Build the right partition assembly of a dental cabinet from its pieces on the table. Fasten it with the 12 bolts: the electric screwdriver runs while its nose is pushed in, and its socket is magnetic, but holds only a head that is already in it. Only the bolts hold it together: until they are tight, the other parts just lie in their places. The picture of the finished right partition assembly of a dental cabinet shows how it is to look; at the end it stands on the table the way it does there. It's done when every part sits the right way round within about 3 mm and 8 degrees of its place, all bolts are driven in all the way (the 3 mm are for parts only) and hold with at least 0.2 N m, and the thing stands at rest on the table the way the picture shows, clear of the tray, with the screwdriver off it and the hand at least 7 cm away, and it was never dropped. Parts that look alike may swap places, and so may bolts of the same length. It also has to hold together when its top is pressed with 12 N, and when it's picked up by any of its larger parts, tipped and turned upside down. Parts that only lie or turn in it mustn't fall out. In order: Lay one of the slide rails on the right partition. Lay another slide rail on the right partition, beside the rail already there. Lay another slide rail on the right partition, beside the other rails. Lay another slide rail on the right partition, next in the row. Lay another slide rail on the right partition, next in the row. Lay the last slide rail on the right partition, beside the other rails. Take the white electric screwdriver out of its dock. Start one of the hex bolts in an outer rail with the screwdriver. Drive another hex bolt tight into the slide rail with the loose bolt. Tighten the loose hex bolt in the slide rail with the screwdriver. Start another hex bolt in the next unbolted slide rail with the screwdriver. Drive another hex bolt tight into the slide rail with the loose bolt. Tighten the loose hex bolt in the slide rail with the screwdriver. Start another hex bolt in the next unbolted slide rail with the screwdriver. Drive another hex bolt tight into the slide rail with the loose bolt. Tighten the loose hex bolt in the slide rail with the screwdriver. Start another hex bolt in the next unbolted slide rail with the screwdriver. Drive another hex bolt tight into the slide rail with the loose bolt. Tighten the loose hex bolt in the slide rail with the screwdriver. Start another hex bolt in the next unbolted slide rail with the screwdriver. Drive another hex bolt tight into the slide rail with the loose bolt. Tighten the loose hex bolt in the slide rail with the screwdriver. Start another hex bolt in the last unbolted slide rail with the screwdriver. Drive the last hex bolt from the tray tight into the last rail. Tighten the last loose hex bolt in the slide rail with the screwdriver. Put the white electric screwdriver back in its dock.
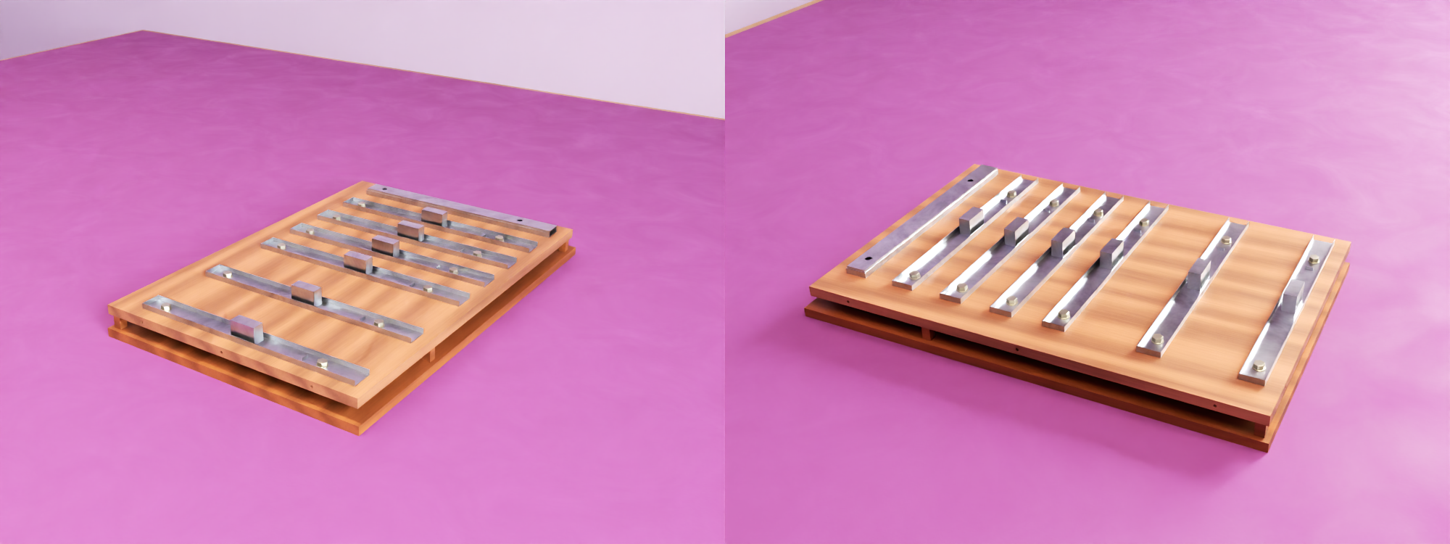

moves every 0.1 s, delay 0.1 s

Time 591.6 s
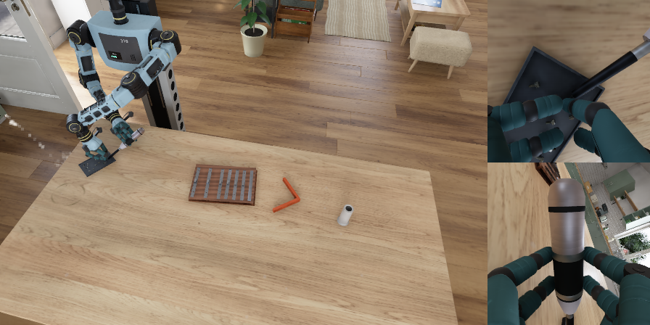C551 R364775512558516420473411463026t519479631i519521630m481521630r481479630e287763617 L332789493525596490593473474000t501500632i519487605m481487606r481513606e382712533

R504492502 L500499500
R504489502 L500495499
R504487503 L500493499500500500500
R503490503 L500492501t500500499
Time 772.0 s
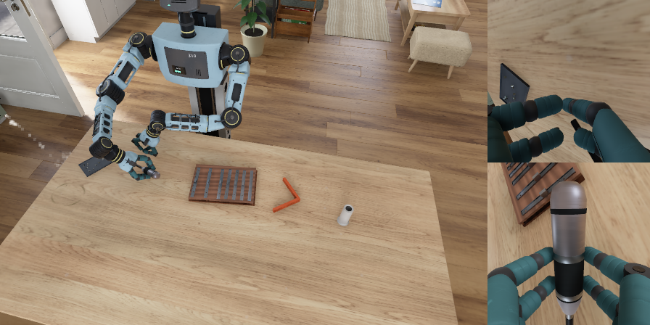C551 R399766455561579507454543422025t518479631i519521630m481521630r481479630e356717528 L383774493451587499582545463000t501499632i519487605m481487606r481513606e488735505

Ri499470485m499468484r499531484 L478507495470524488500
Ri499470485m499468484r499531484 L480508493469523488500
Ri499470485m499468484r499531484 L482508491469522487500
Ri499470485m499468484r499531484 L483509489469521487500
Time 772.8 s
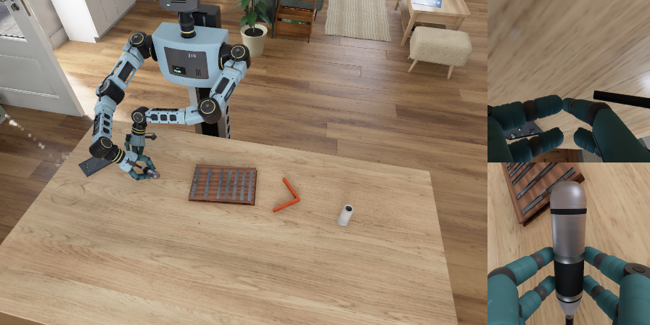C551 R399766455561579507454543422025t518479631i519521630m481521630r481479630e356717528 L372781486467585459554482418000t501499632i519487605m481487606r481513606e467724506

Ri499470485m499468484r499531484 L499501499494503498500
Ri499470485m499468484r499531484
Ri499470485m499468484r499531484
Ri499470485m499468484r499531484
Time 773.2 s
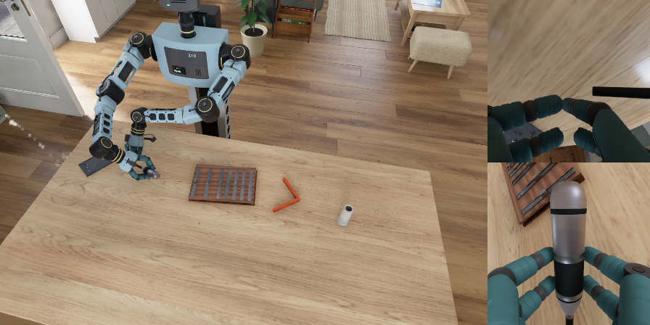C551 R399766455561579507454543422025t518479631i519521630m481521630r481479630e356717528 L371782485468583454550474418000t501499632i519487605m481487606r481513606e464724507

Ri499470485m499468484r499531484
Ri499470485m499468484r499531484
Ri499470485m499468484r499531484
Ri499470485m499468484r499531484 B502495500
Ri499470485m499468484r499531484 B506484500
Ri499470485m499468484r499531484 B510471500
Ri499470485m499468484r499531484 B514460500
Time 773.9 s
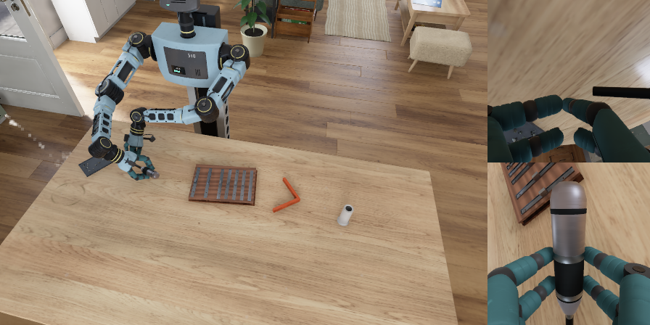C551 R398766455561579507454542422025t518479631i519521630m481521630r481479630e353717528 L369781485467582454551474418000t501499632i519487605m481487606r481513606e461724507

Ri499470485m499468484r499531484 L496501501 B517452500
Ri499470485m499468484r499531484 B520446500
Ri499470485m499468484r499531484 B520444500
Ri499470485m499468484r499531484 B519447500
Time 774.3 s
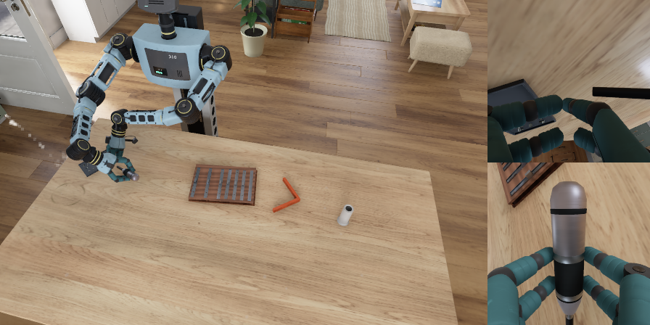C551 R375766452561579507454543422025t518479631i519521630m481521630r481479630e331717525 L346782482467583454551474418000t501499632i519487605m481487606r481513606e440724504

Ri499470485m499468484r499531484 B517452500
Ri499470485m499468484r499531484 B515459500
Ri499470485m499468484r499531484 B511470500
Ri499470485m499468484r499531484 B506483500
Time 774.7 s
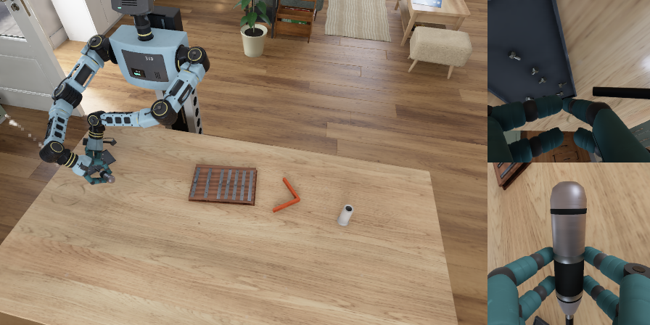C551 R352767450562578507454543422025t518479631i519521630m481521630r481479630e308717523 L323782480468583454551474418000t501499632i519487605m481487606r481513606e417724502

Ri499470485m499468484r499531484
Ri499470485m499468484r499531484
Ri499470485m499468484r499531484
Ri499470485m499468484r499531484
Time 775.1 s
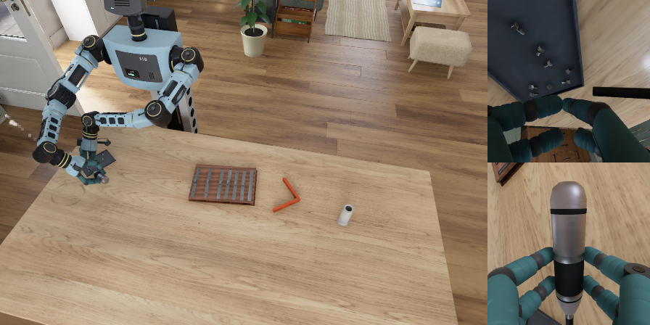C551 R348766449561579507454542422025t518479631i519521630m481521630r481479630e304717522 L319782479467583454551474418000t501499632i519487605m481487606r481513606e413724501

Ri499470485m499468484r499531484
Ri499470485m499468484r499531484
Ri499470485m499468484r499531484
Ri499470485m499468484r499531484
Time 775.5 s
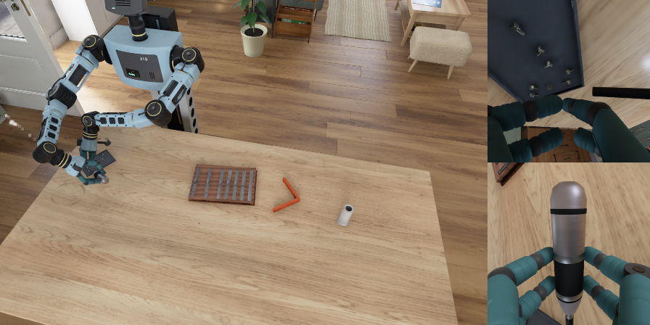C551 R347767449562579507454543422025t518479631i519521630m481521630r481479630e304717522 L319782479468583454551474418000t501499632i519487605m481487606r481513606e412724501

Ri499470485m499468484r499531484
Ri499470485m499468484r499531484
Ri499470485m499468484r499531484
Ri499470485m499468484r499531484
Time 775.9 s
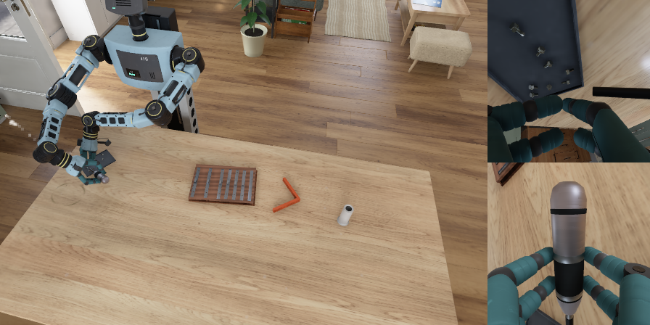C551 R348766449561579507454543422025t518479631i519521630m481521630r481479630e304717522 L319782479467583454551474418000t501499632i519487605m481487606r481513606e412724501

Ri499470485m499468484r499531484
Ri499470485m499468484r499531484
Ri499470485m499468484r499531484
Ri499470485m499468484r499531484
Ri499470485m499468484r499531484
Ri499470485m499468484r499531484
Ri499470485m499468484r499531484
Ri499470485m499468484r499531484
Ri499470485m499468484r499531484
Ri499470485m499468484r499531484
Ri499470485m499468484r499531484
Ri499470485m499468484r499531484
Ri499470485m499468484r499531484
Ri499470485m499468484r499531484
Ri499470485m499468484r499531484
R499500504499499500500i499470485m499468484r499531484 L499503501
R497502509496497500500i499470485m499468484r499531484 L494511502
R495505512494496499500i499470485m499468484r499531484 L492516502
R494506513494496499500i499470485m499468484r499531484 L494516503
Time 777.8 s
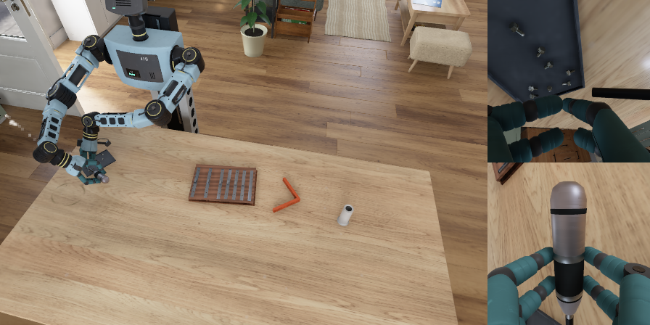C551 R347767450561579506455542421025t518479631i519521630m481521630r481479630e303718523 L318783479468583454551474418000t501499632i519487605m481487606r481513606e411724502

R495508510i499470485m499468484r499531484 L498513502
R498508507i499470485m499468484r499531484 L501510501
R500508504499499500500i499470485m499468484r499531484 L502507501
R500506502i499470485m499468484r499531484 L501505501
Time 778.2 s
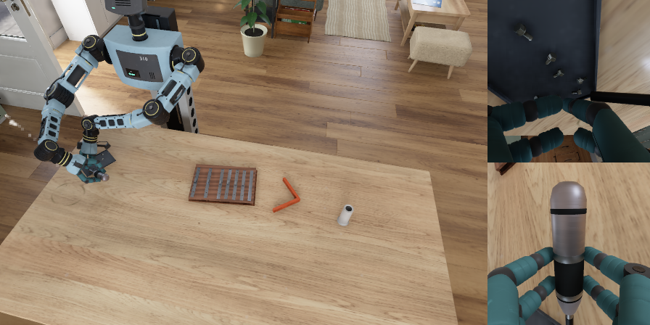C551 R345770453562578504458538417025t518479631i519521630m481521630r481479630e298721527 L316788480468583454551474418000t501499632i519487605m481487606r481513606e409726505

R500504502i499470485m499468484r499531484 L501504501
R500503502i499470485m499468484r499531484 L501500502
Ri499470485m499468484r499531484 L501501501
Ri499470485m499468484r499531484
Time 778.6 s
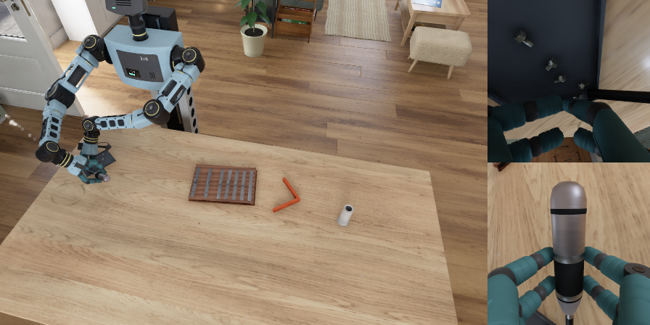C551 R345772454562578504458537417025t518479631i519521630m481521630r481479630e298722527 L317789480467582454551474418000t501500632i519487605m481487606r481513606e409726505

Ri499470485m499468484r499531484
Ri499470485m499468484r499531484
Ri499470485m499468484r499531484
R501499500i499470485m499468484r499531484
Ri499470485m499468484r499531484
Ri499470485m499468484r499531484 Lt500499500
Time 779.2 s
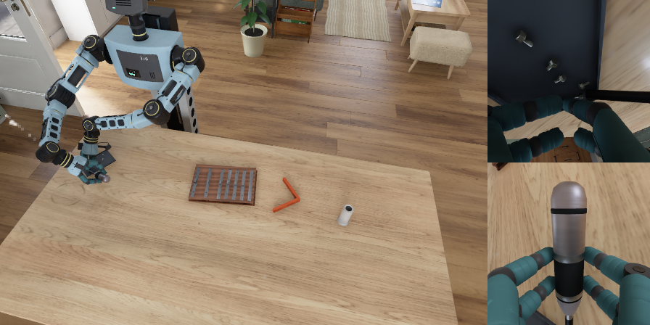C551 R345772453562579504458537417025t518479631i519521630m481521630r481479630e299722527 L317789480467582454551474418000t501500632i519487605m481487606r481513606e409726505

Ri499470485m499468484r499531484
Ri499470485m499468484r499531484
Ri499470485m499468484r499531484
Ri499470485m499468484r499531484
Ri499470485m499468484r499531484
Ri499470485m499468484r499531484
Ri499470485m499468484r499531484 L501502501t501498499
R500500500i499470485m499468484r499531484
Ri499470485m499468484r499531484 L501503501
R499500501i499470485m499469484r499531484
Ri499469485m499469484r499531484 L502503501
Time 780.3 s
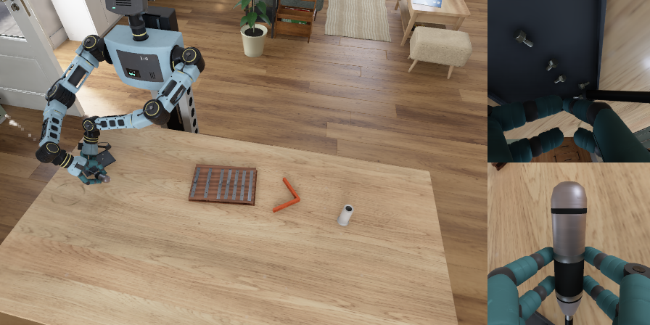C551 R345773453562579504458537417025t518479631i519521630m481520630r481479630e299722527 L317789480467582454551474418000t501500632i519487605m481487606r481513606e409726505

Ri499469485m499469484r499531484
Rt501520492i499470485m499469484r499531484
Ri499470485m499469484r499532484
Ri499469485m499469484r499531484
Ri499469485m499469484r499531484
Ri499469485m499469484r499532484
Ri499469485m499469484r499532484 Lt501497499
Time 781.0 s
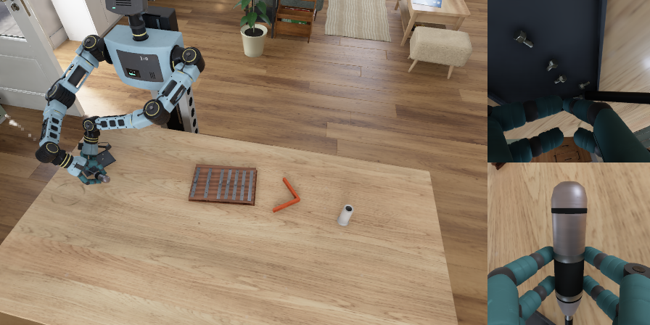C551 R345773453561579504458537417025t519479631i519521630m481520630r481479630e299722527 L317789480467582453551474418000t501500632i519487605m481487606r481513606e409726505

Ri499469485m499469484r499532484
Ri499469485m499469484r499532484
Ri499469485m499469484r499532484
Ri499469485m499469484r499532484
R500500501i499469485m499469485r499532484
R499500502i499469485m499469485r499532484 Lt500496499
R498500502i499469485m499469485r499532484
R498500502i499469485r499532484
R498500503i499469485r499532484
Ri499469485r499532484
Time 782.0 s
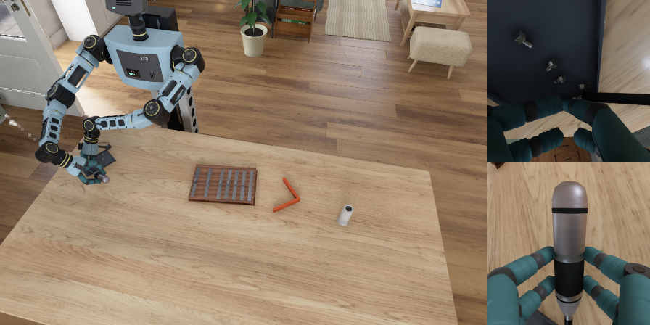C551 R344773454561579504458537417025t519480631i519521630m481520630r481479630e299722527 L317789480467582453551474418000t501500632i519487605m481487606r481513606e409726505

R499499503i499469485r499532484
R499499503i499469485r499532484
R499499503i499469485r499532484
R499499502i499469485 Lt501497499
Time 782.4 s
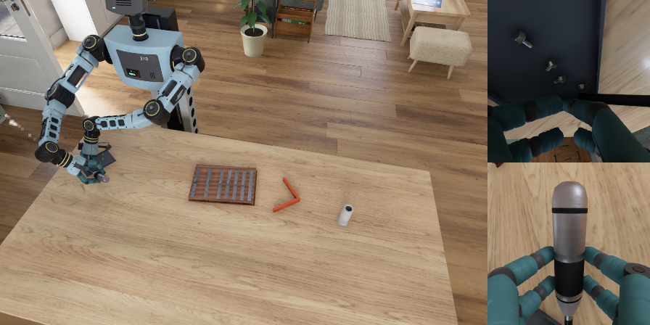C551 R343773454561579504458537417025t519480631i519521630m481520630r481479630e298722528 L317789480467582453551474418000t501500632i519487605m481487606r481513606e409726505

R498499502
hold
Rt499519493
hold
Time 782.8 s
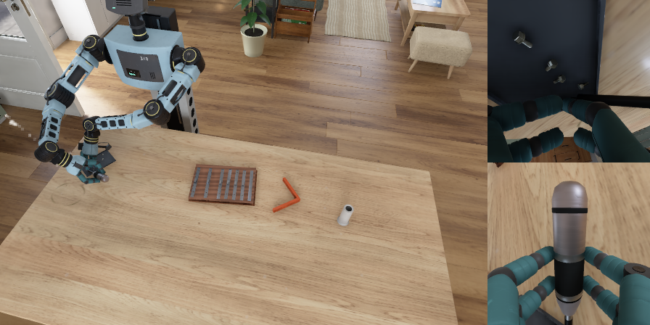C551 R343773455561579504458537417025t519480631i519521630m481520630r481479630e297722528 L317789480467582454551474418000t501499632i519487605m481487606r481513606e409726505

R500498501
R501496500 L501502501
R502493499 L501498501
R503490498 L501494501500500500500
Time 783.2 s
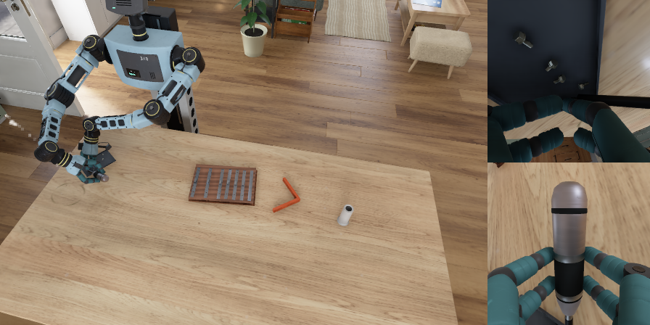C551 R343773455561579504458537417025t518480631i519521630m481521630r481479630e297722528 L317789480467582454551474418000t501499632i519487605m481487606r481513606e409726505

R505487498 L501490501
R505487498m500468484 L501492500t500501500
L501495501t500502501
hold
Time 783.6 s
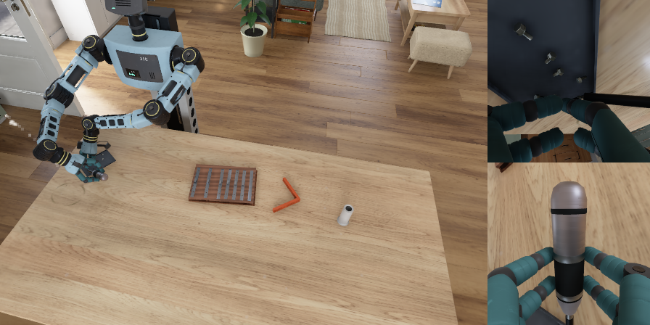C551 R344769454562579504458537417025t518479631i519521630m481521630r481479630e297721528 L317787480467582454551474418000t502498632i519487605m481487606r481513606e410726504

R501497501
hold
hold
hold
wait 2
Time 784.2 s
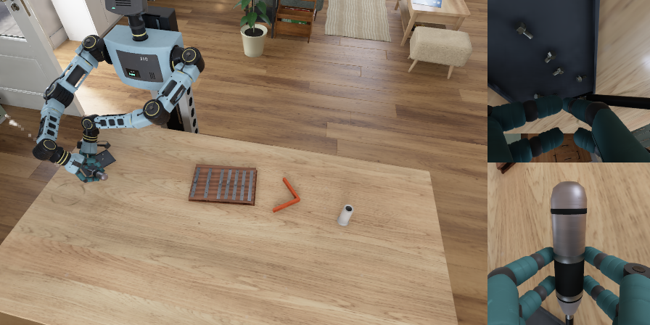C551 R344769453562578504458537417025t518479631i519521630m481521630r481479630e297721527 L316787480467582454551474418000t502499632i519487605m481487606r481513606e409725505

hold
hold
hold
hold
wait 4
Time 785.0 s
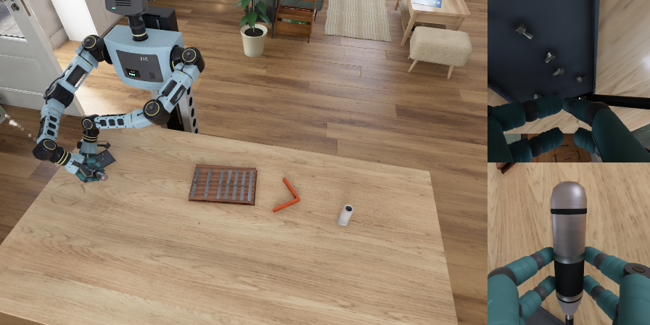C551 R344769453562578504458537417025t518479631i519521630m481521630r481479630e297721527 L316787480467582454551474418000t502499632i519487605m481487606r481513606e409725505

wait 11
Rr499531484
hold
hold
hold
hold
hold
hold
hold
Rm499468484
Rm499468484r499531484
Rm499468484r499531484
Rm499468484r499531484
